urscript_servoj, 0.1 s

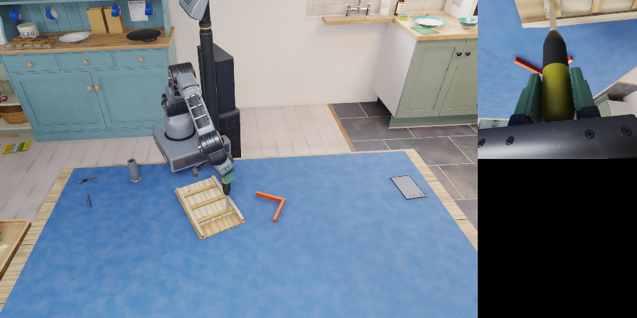R joints -86 37 80 18 67 73, 47 529 209, -28 -3 -96, 10 -99 0, 32. Torso joints 475. Base. Camera 454 1475 1085, -35 -71 -61, -89 46 -3
servoj([-1.4970, 0.6447, 1.3884, 0.3157, 1.1765, 1.2690])
rq_move(167)
set_torso([0.475])
set_base([0.000, 0.000, 0.0000])

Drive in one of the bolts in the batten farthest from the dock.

servoj([-1.4979, 0.6533, 1.3920, 0.3191, 1.1682, 1.2672])
rq_move(255)
